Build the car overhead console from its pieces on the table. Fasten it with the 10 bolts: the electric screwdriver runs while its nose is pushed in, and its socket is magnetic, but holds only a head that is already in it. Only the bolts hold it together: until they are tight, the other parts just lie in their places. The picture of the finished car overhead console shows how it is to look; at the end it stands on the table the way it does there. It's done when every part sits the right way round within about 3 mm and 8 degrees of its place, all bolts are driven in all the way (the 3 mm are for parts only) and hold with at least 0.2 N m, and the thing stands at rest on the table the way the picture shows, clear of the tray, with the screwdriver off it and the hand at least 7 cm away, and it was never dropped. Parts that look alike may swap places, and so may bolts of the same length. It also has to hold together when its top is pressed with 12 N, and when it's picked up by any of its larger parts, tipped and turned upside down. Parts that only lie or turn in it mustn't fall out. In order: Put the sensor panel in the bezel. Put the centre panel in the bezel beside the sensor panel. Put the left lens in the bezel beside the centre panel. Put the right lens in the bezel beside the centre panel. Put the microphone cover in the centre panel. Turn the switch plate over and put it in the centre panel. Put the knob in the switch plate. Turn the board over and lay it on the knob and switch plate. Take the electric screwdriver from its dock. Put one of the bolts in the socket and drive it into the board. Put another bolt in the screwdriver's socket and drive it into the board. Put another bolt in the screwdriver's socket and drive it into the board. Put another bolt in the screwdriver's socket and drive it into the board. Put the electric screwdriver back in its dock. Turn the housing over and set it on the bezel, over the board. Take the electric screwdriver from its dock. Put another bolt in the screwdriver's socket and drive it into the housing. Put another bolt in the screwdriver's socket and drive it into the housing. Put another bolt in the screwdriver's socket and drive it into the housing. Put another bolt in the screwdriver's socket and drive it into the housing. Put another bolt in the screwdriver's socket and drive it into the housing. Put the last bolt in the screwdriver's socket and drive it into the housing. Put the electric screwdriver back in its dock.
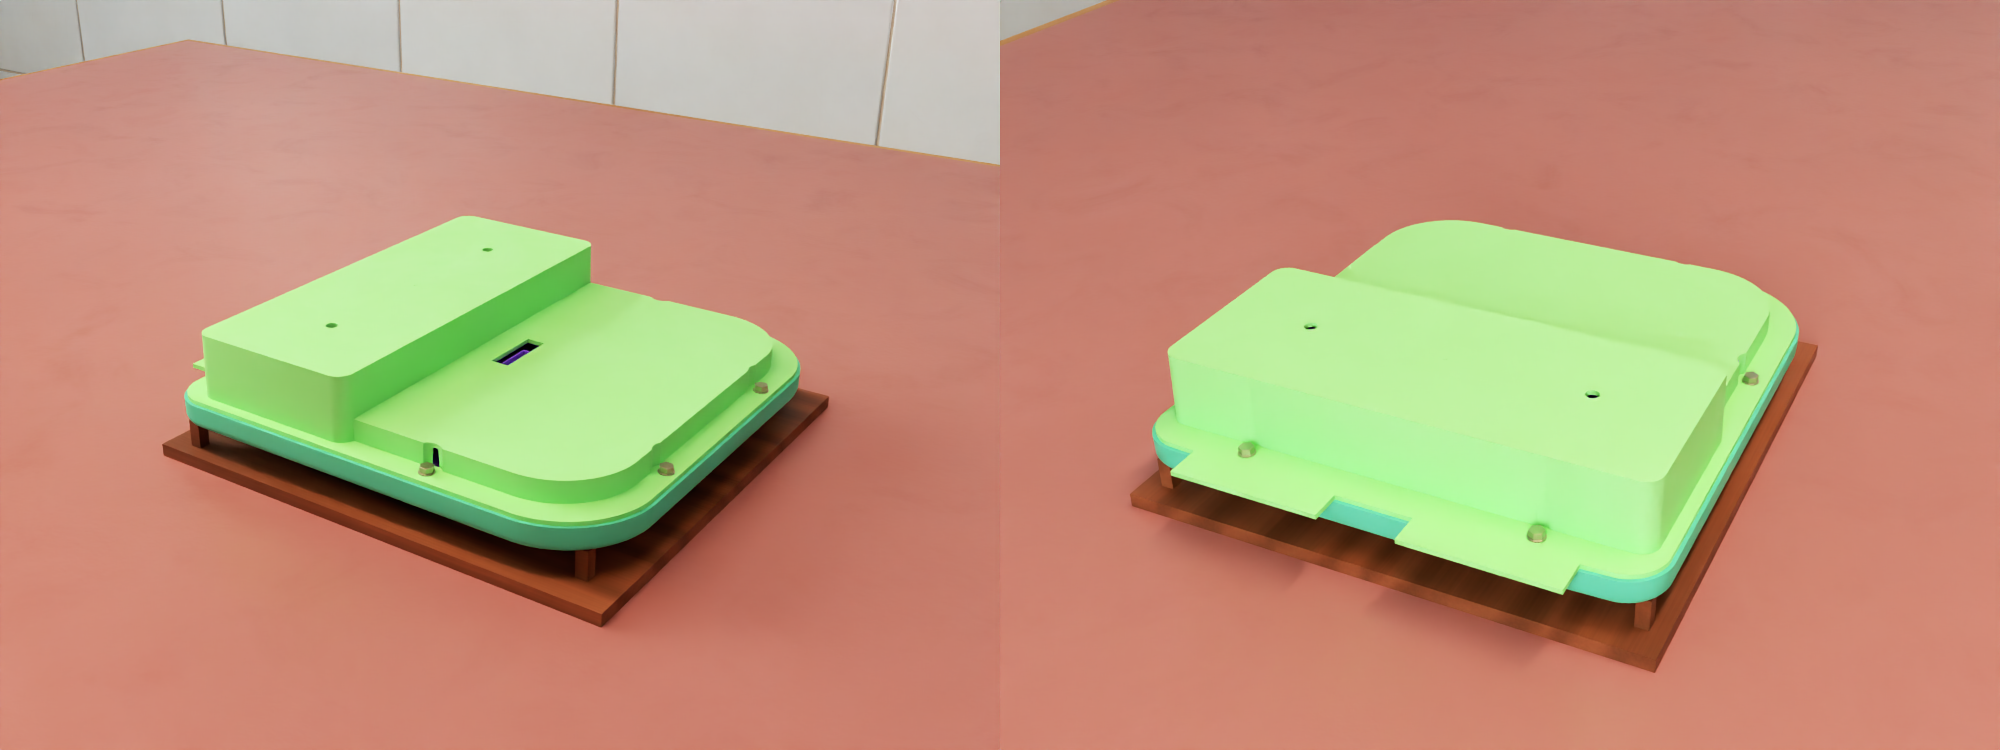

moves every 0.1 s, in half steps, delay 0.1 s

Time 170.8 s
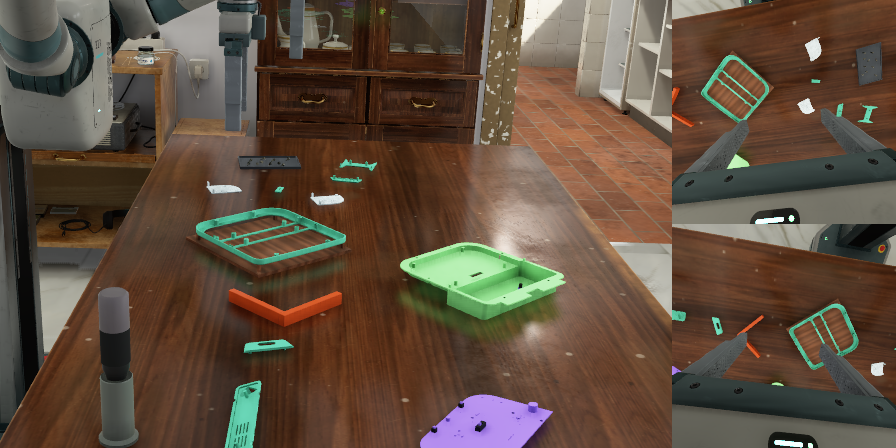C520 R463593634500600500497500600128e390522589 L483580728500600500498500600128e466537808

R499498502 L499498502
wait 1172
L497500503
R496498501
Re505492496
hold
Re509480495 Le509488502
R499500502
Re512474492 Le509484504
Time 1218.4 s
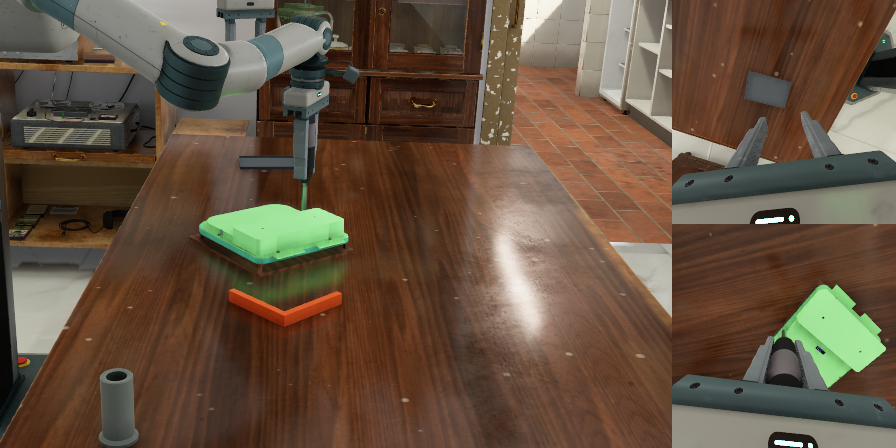C520 R489635700500600502468501405035e445572627 L449608821500600499415499448060e400559888

hold
hold
hold
R495508495
hold
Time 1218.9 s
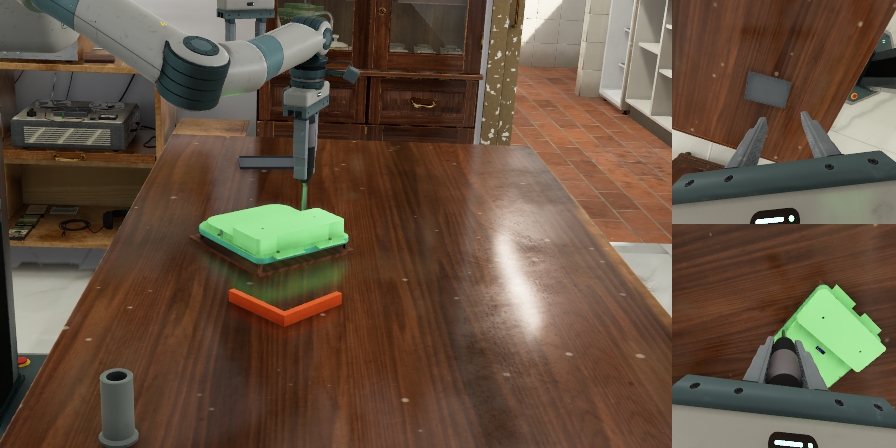C520 R489635700500600502468501405035e445572627 L449608821500600499415499448060e400559888

hold
hold
R495510495
R495510497
R493508498
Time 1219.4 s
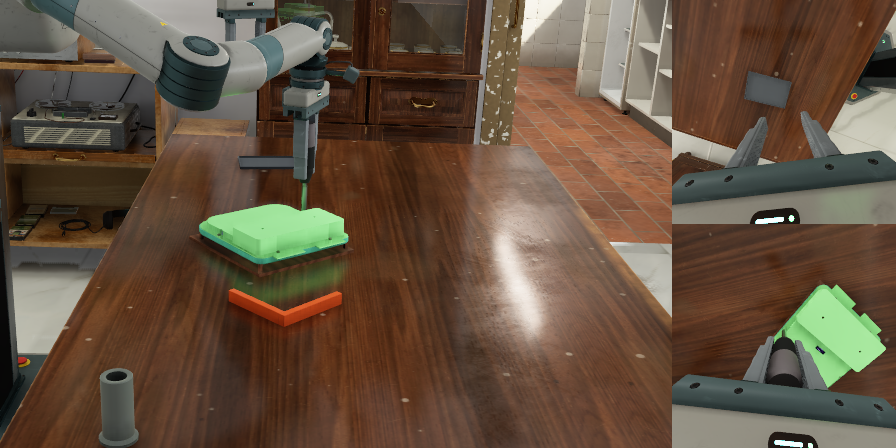C520 R489635700500600502468501405035e445572627 L449608821500600499415499448060e400559888

R493510496
hold
hold
R495508495
hold
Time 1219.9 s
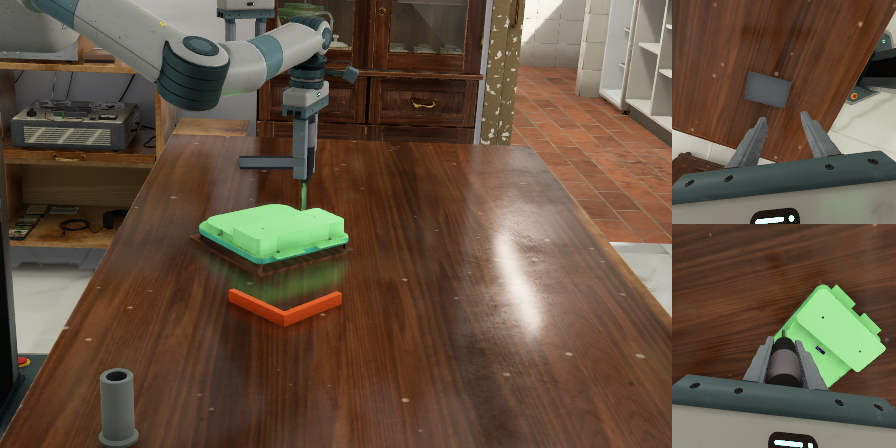C520 R489635700500600501468501405035e445572627 L449608821500600499415499448060e400559888

hold
hold
hold
hold
hold
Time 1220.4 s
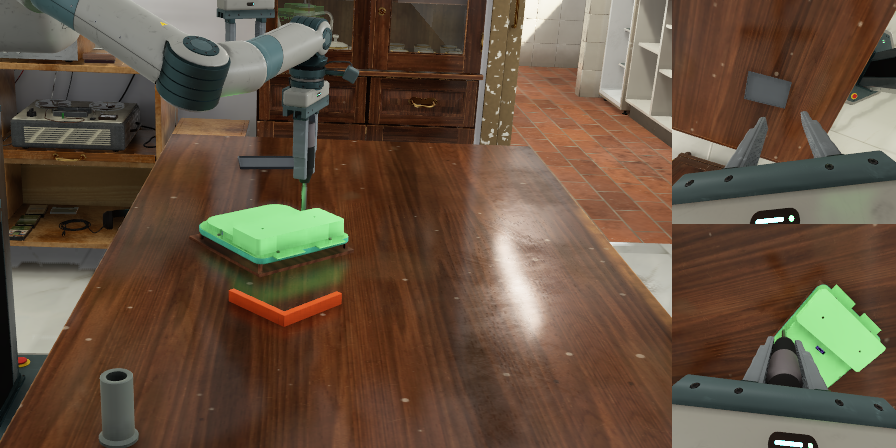C520 R489635700500600501468501405035e445572627 L449608821500600499415499448060e400559888

hold
hold
hold
R495510497
hold
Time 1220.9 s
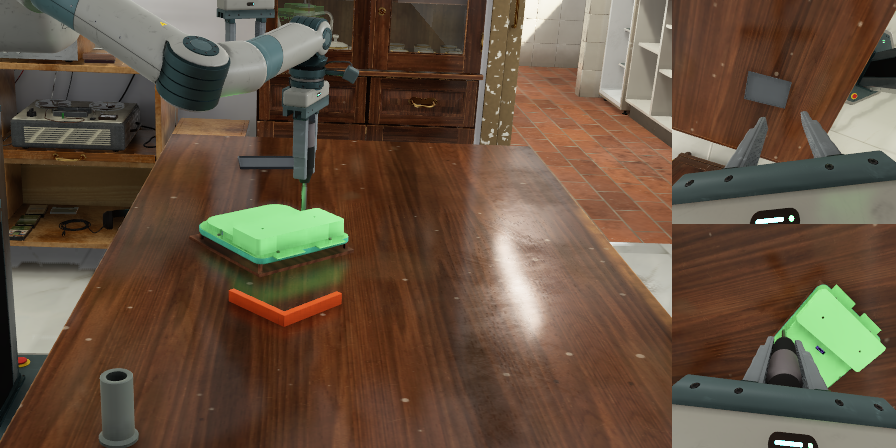C520 R489635700500600501468501405035e445572627 L449608821500600499415499448060e400559888

hold
R493508496
hold
hold
R495510495
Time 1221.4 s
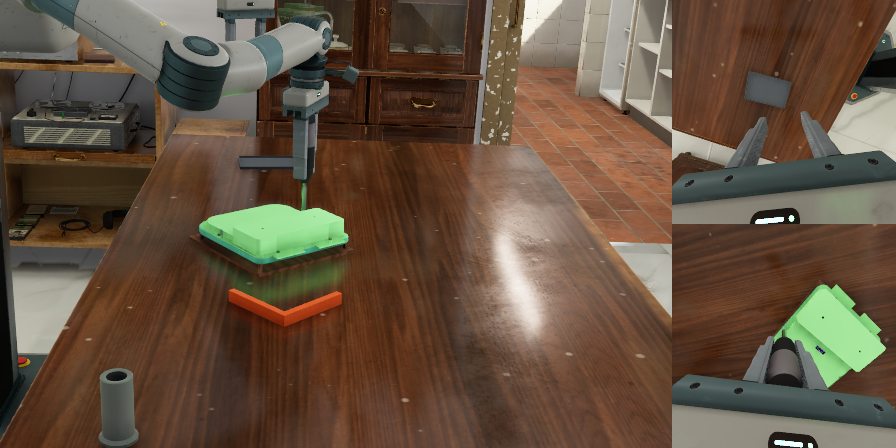C520 R489635700500600501468501405035e445572627 L449608821500600499415499448060e400559888

hold
hold
R495508497
hold
R495510497
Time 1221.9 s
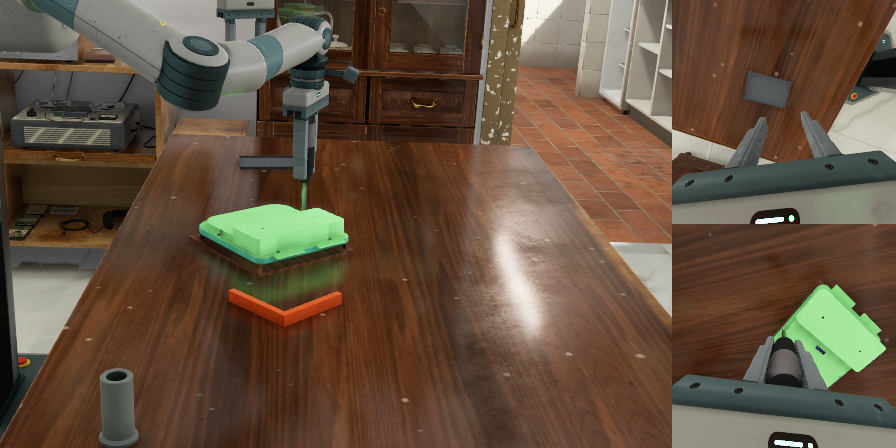C520 R489635700500600501468501405035e445572627 L449608821500600499415499448060e400559888

hold
hold
R493508496
hold
hold
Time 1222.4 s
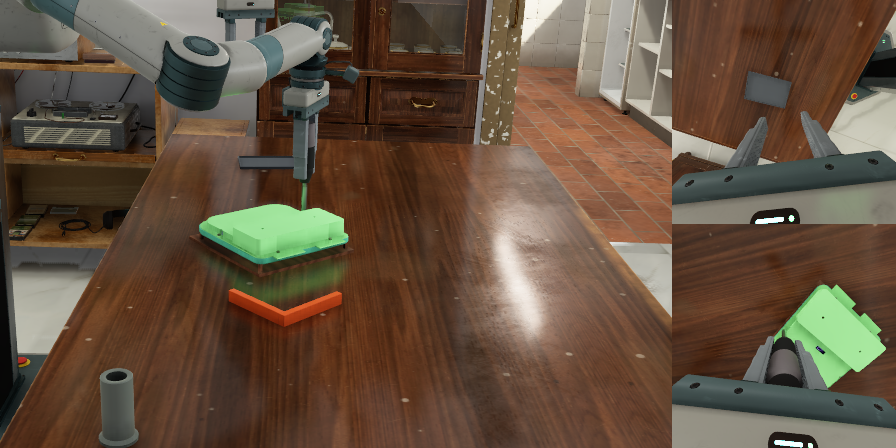C520 R489635700500600501468501405035e445572627 L449608821500600499415499448060e400559888

hold
hold
hold
hold
hold
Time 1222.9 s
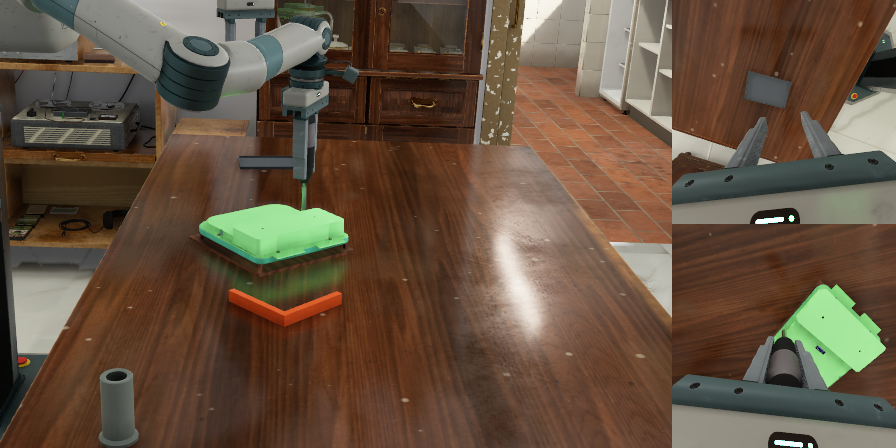C520 R489635700500600501468501405035e445572627 L449608821500600499415499448060e400559888

hold
hold
R495510497
hold
hold
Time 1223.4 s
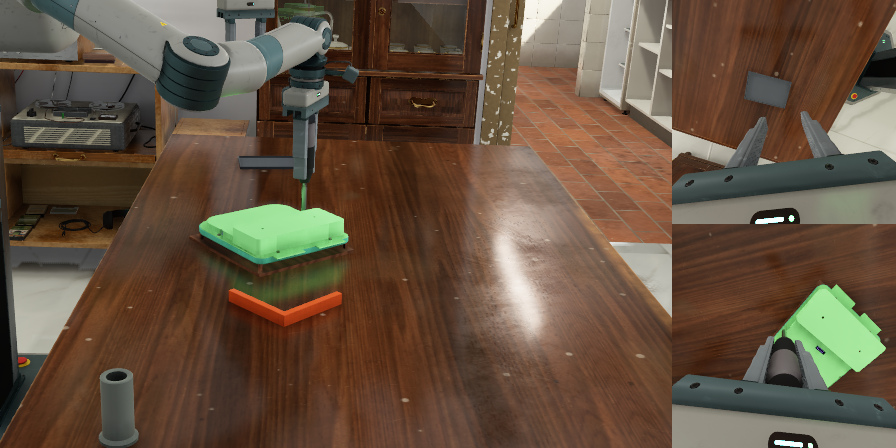C520 R489635700500600501468501405035e445572627 L449608821500600499415499448060e400559888

R495508495
hold
hold
R495508497
R493510498
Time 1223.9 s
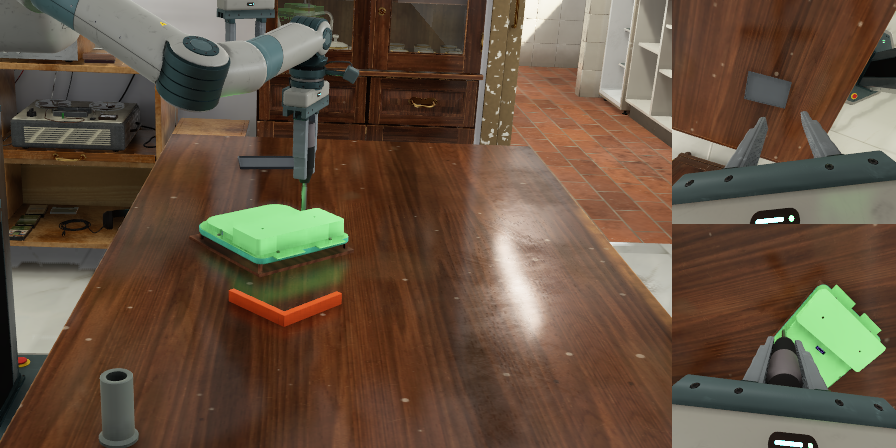C520 R489635700500600502468501405035e445572627 L449608821500600499415499448060e400559888

R491510498
hold
R493508496
R495508495
hold
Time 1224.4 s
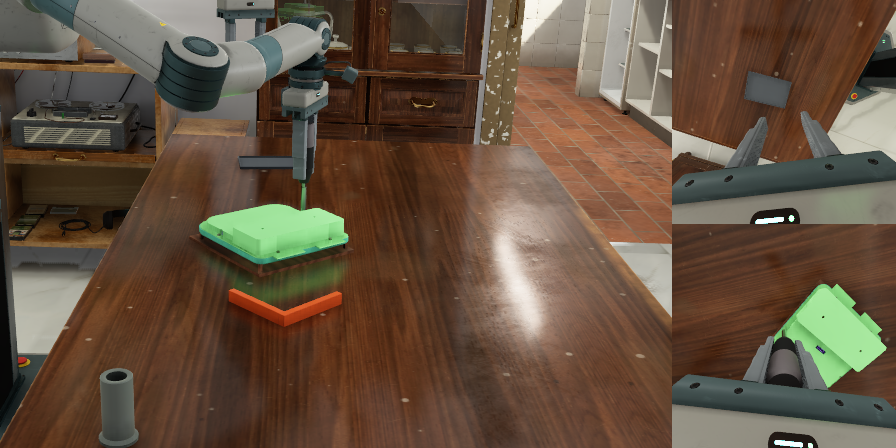C520 R489635700500600502468501405035e445573626 L449608821500600499415499448060e400559888

hold
R495508495
R495510495
hold
hold
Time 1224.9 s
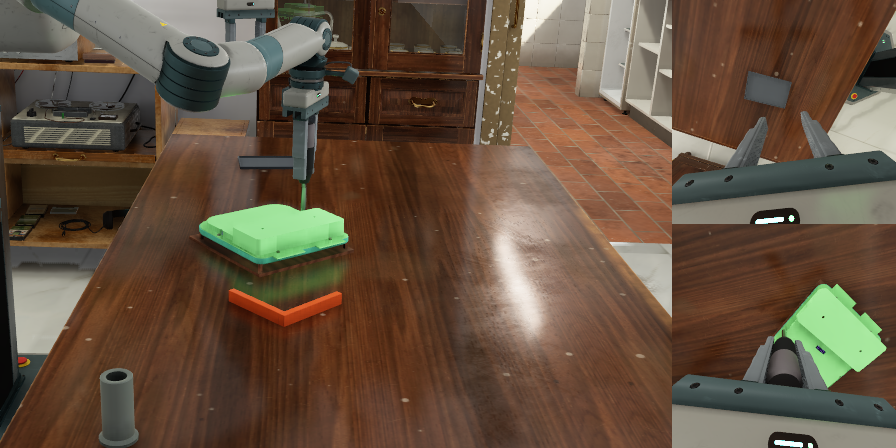C520 R489635700499600502468501405035e445573627 L449608821500600499415499448060e400559888

hold
hold
hold
hold
hold
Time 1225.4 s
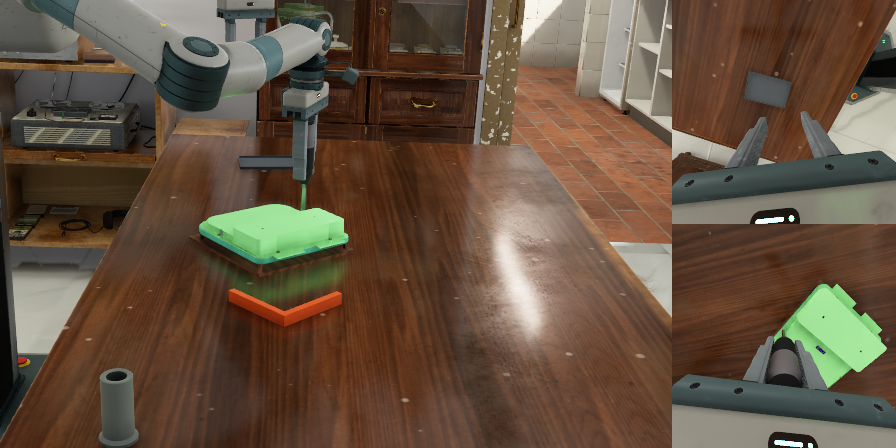C520 R489635700499600502468501405035e445573627 L449608821500600499415499448060e400559888

hold
hold
hold
R495508497
hold
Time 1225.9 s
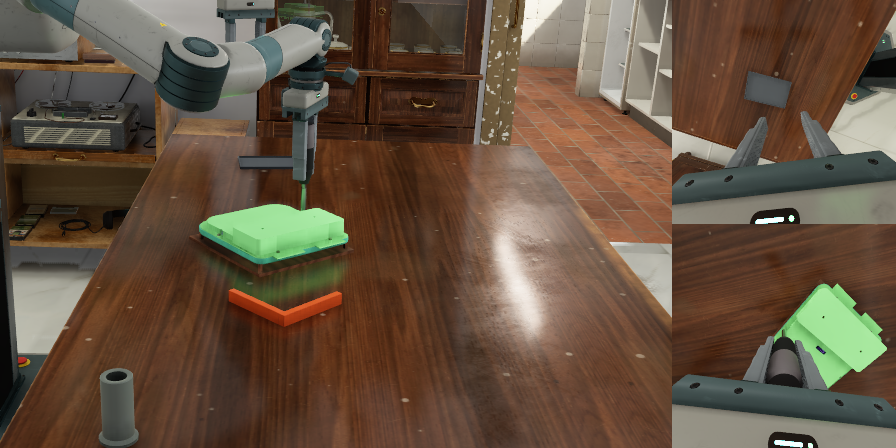C520 R489635700500600502468501405035e445573626 L449608821500600499415499448060e400559888

hold
R495508495
hold
R495508495
hold
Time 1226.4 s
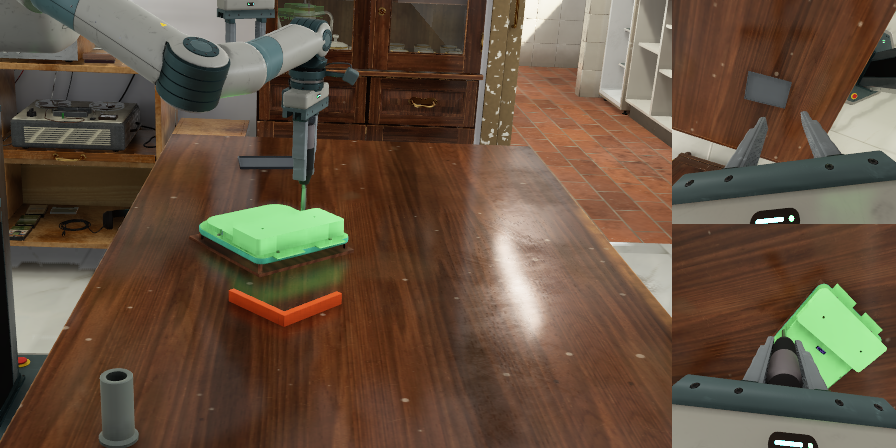C520 R489635700500600502468501405035e445573627 L449608821500600499415499448060e400559888

hold
R495510497
hold
R495508497
hold
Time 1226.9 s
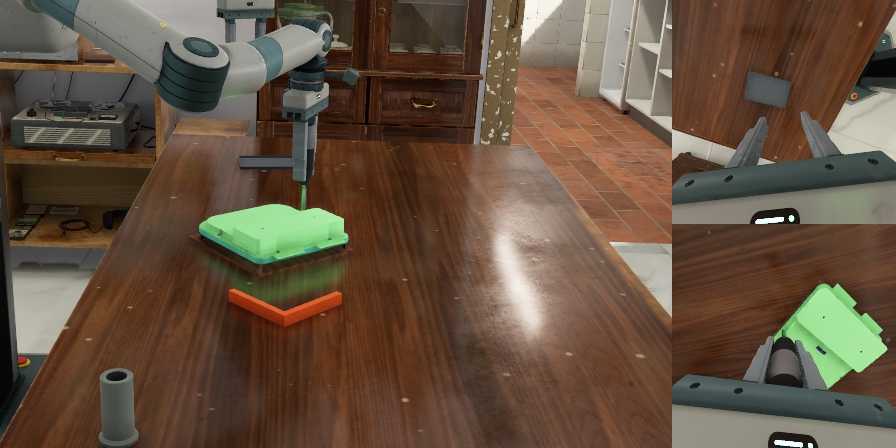C520 R489635700499600501468501405035e445573627 L449608821500600499415499448060e400559888

hold
hold
hold
R496506495
hold
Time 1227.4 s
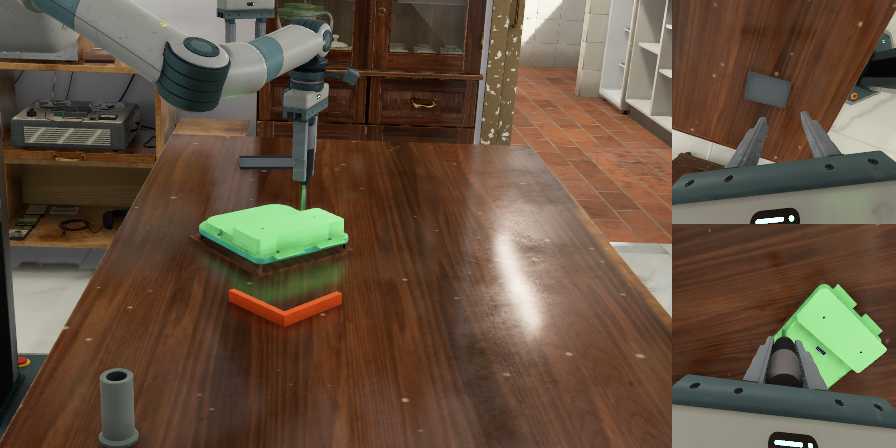C520 R489636701499600501469501405035e445573627 L449608821500600499415499448060e400559888

Re484552517
hold
hold
hold
hold
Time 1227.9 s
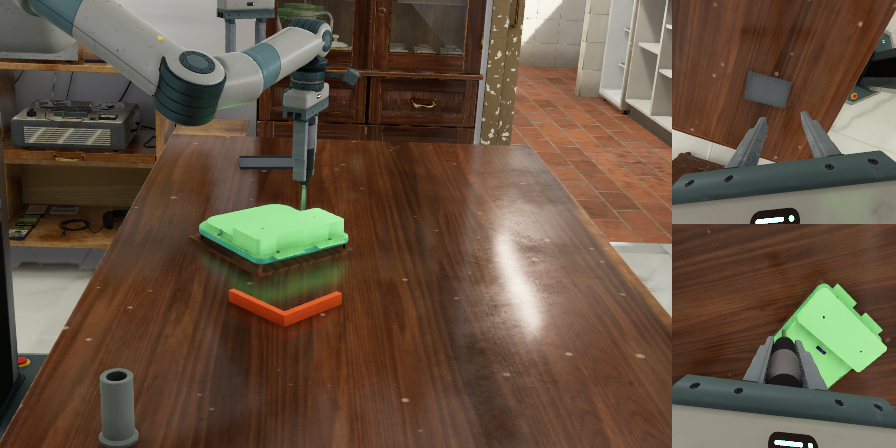C520 R489635701499600501469501405035e443579629 L449608821500600499415499448060e400559888

hold
hold
hold
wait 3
R495502495
R495496495
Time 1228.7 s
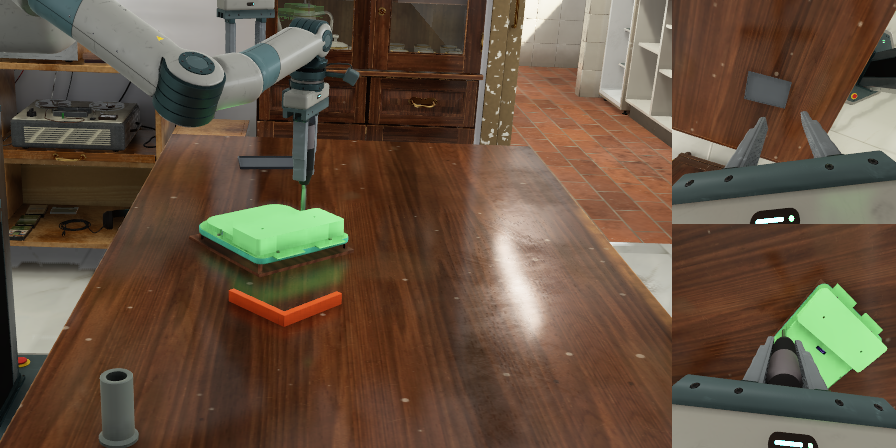C520 R489635701499600502468501405035e443579629 L449608821500600499415499448060e400559888

R500494494500500508500
R506496492503500518500
R514500490506500528500
R518502491507500531500e526480532
R520502490507500533500e532470535
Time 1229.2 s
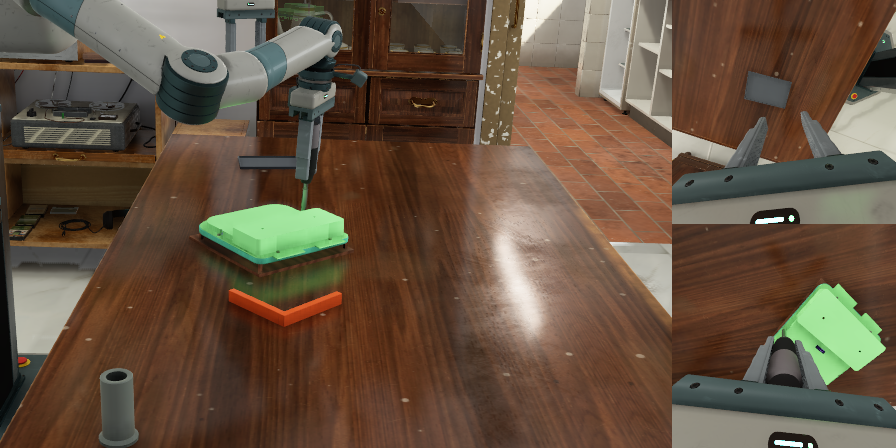C520 R490635700492600504468501405035e444578630 L449608821500600499415499448060e400559888

R520504490507500533500
R520504490507500533500
R518506491507500533500e534476555
R514506492507500531500e534470555
R512504492506500528500
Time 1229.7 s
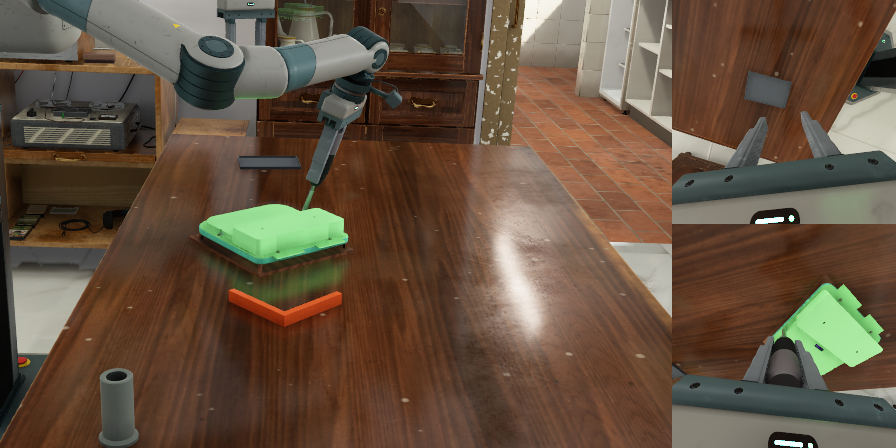C520 R495635699467594510468499405035e451573638 L449608821500600499415499448060e400559888

R509500493503498520500
R504494493
R502478493e514478513
R506460492e515460502
R499436482503490495500e510444476
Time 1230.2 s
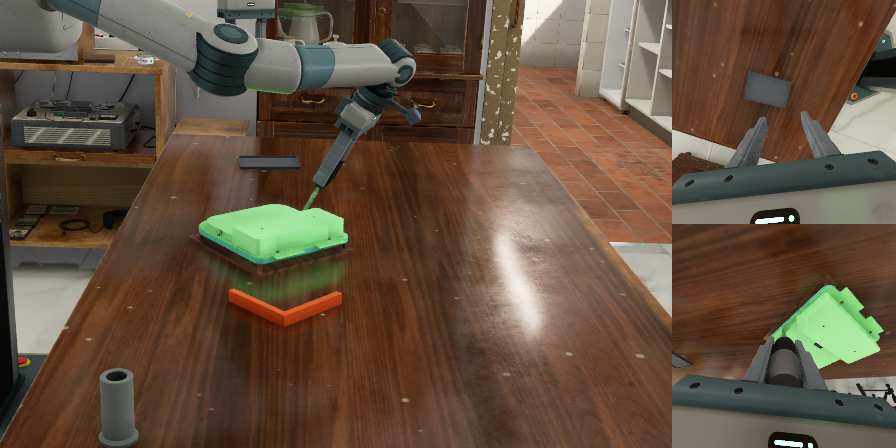C520 R498635698455588513469498405035e455569645 L449608821500600499415499448060e400558888

R485418467506478490500e501432444
R457414452512460482500
R435422439514448477500
R421428433516440475500
R419426431518436474500
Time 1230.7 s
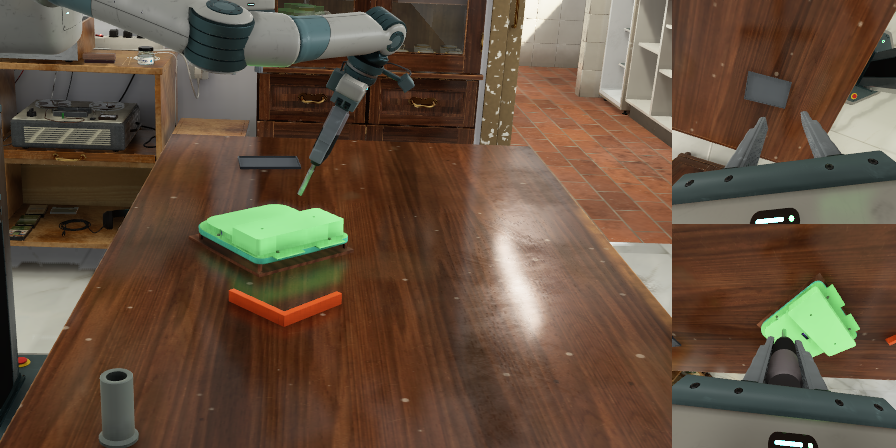C520 R494621691461592509487504401035e453558631 L449608821500600499415499448060e400559888

R417426432516436475500
R415426432514434475500
R416426430512434476500
R418422429508432477500
R417422428506432478500
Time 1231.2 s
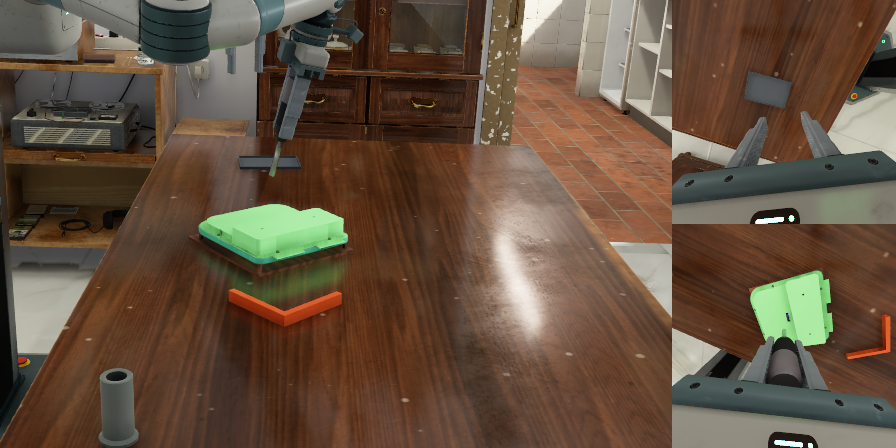C520 R477607677477597505534513407035e439551608 L449608821500600499415499448060e400559888

R416422428504432478500e422452422
R416426430502432479500
R419428433502434479500
R431438445501442481500
R444450457500454485500
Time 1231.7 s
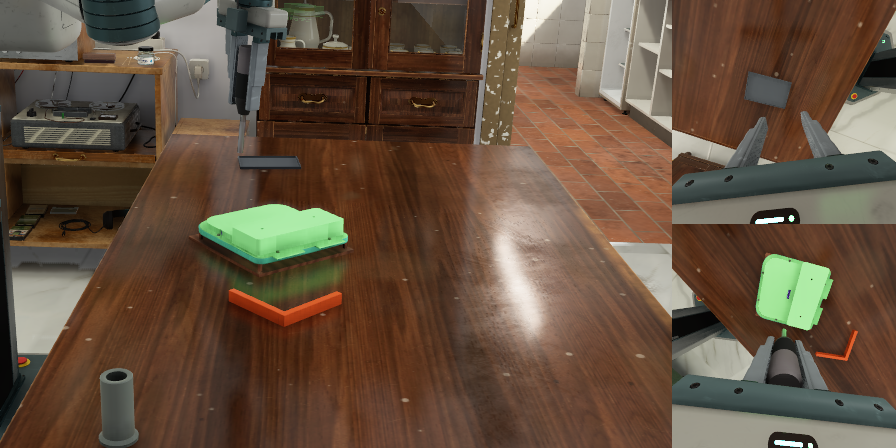C520 R461592662493600501575506434035e423542590 L449608820500600499415499448060e400558888

R465466472499470490500
R482480486
R493490496499492498500
hold
hold
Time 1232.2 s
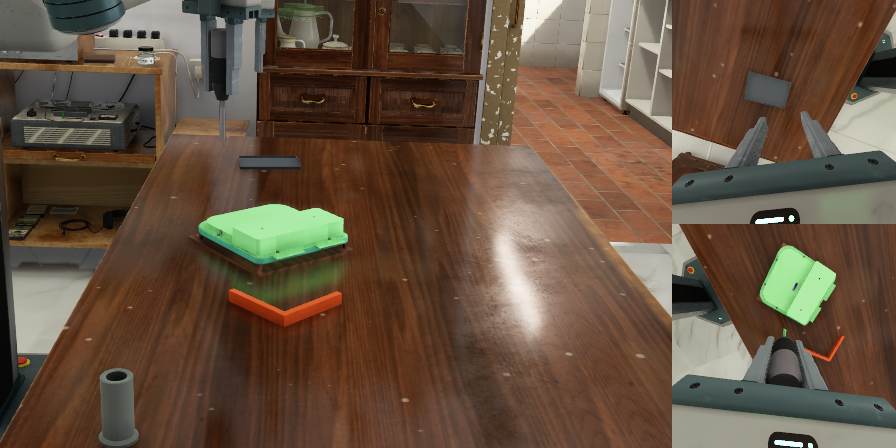C520 R454586656500600500588500452035e414538584 L449608820500600499415499448060e400558888

R498496501500500500500
hold
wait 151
R497496497500504500500
R494500485500514500500
R488506466500530500500
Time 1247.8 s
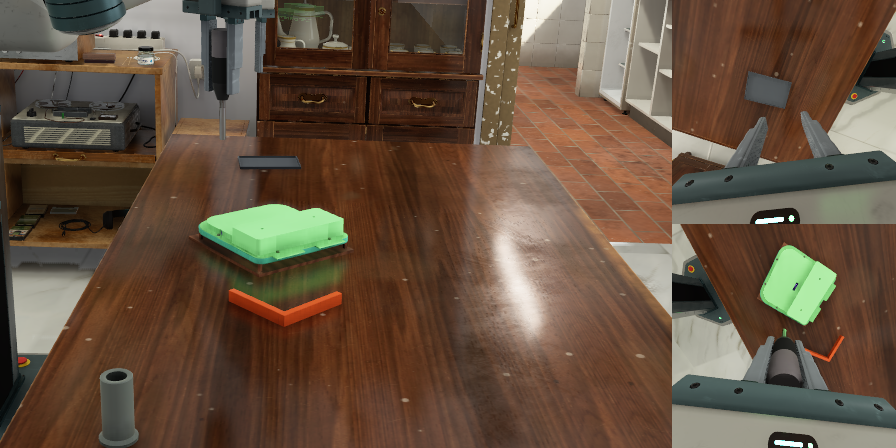C520 R454586656500600500588500452035e414538584 L449608820500600499415499448060e400558888

R481514441500554500500
R477522417502574499500
R477526394500590500500
R477526382500600500500
R476528376500604500500
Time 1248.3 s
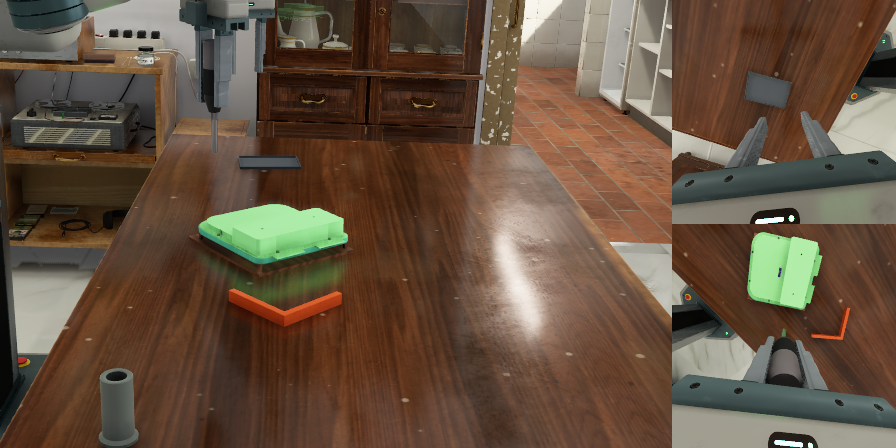C520 R451590644500600501563501422035e400537577 L449608820500600499415499448060e400558888

R475532374499606498500
R476532378498606499500
R477532380498608501500
R479530381498608501500
R479532379500608500500
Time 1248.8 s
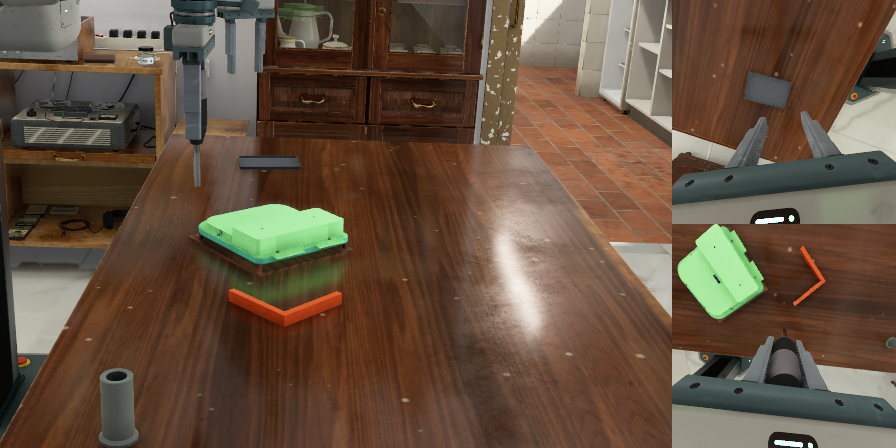C520 R447597618500600501492501400035e376533570 L449608820500600499415499448060e400558888

R477534380500606500500e430484495
R472534379500606500500
R472536377498606501500
R471534373498606501500
R473532375498602501500
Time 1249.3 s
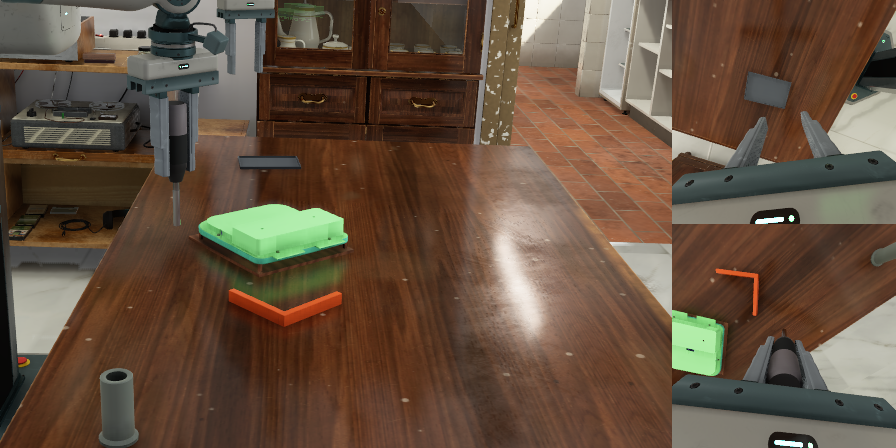C520 R443605593500600502424501435035e361528569 L449608820500600499415499448060e400559888

R474526385498592501500e473494501
R479518410498574501500 Le499498498
R485512438498554501500e492504500
R491504467498532501500 Le499494498
Re502510499
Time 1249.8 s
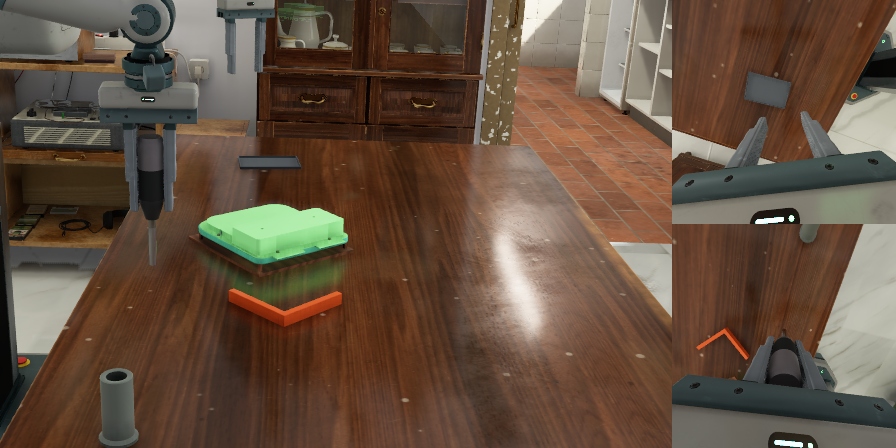C520 R439611570500600502400500491035e355525569 L449608820500600499415499448060e400559888

hold
hold
hold
R499494502
B500498500
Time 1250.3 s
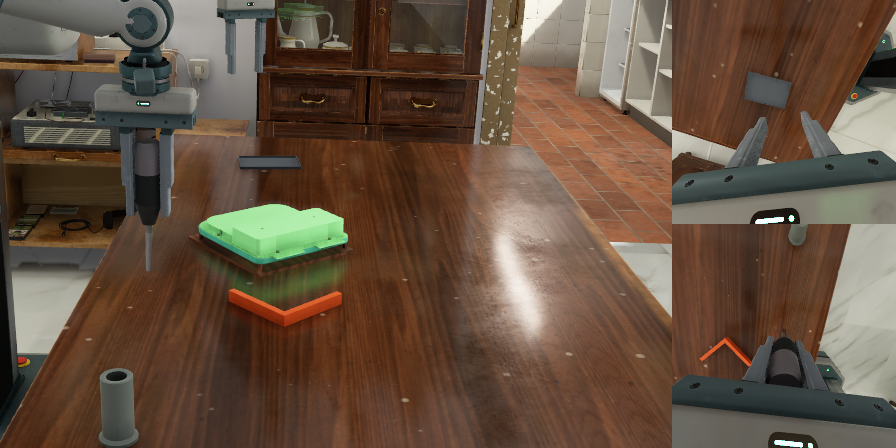C520 R439612569500600501400500498035e355526569 L449608820500600499415499448060e400559888

B499489500
B499476500
B498462500
B498452500
B497443500
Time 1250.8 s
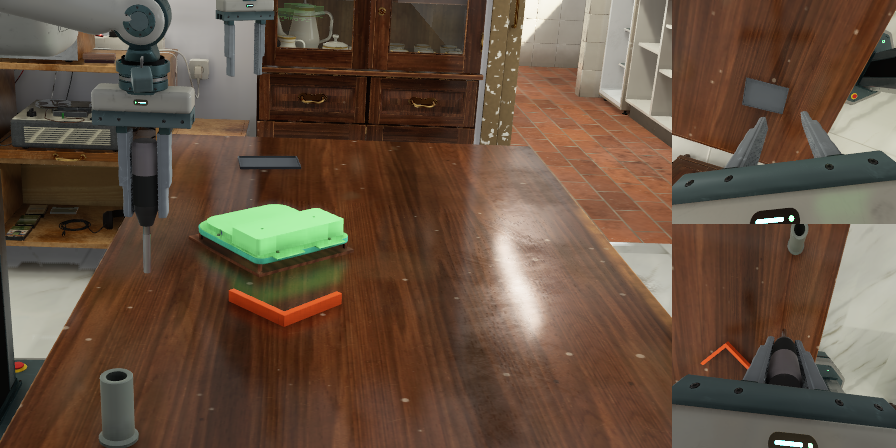C520 R439610561500600500400500498035e355526560 L449609813500600498415499448060e400559879

B497438500
B497435500
B497437501
B497441501
B497449500
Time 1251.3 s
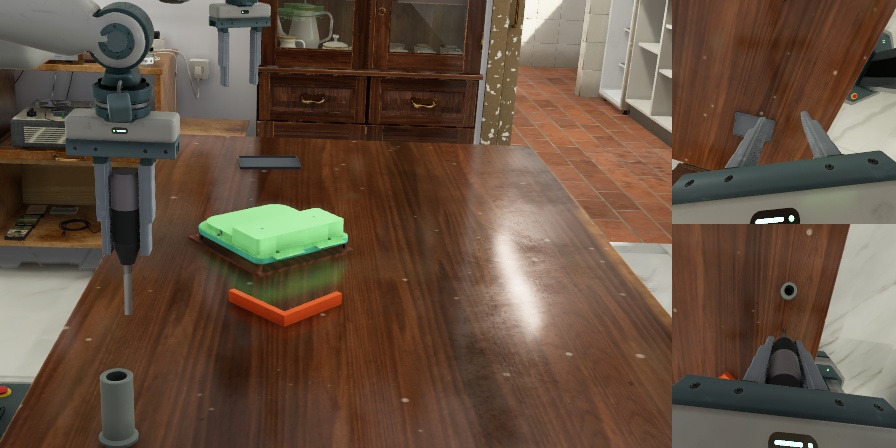C520 R439612528500600502400500498035e356526529 L449608780500600499415499448060e401559848

B498458499
B499470500
B499483500
hold
hold
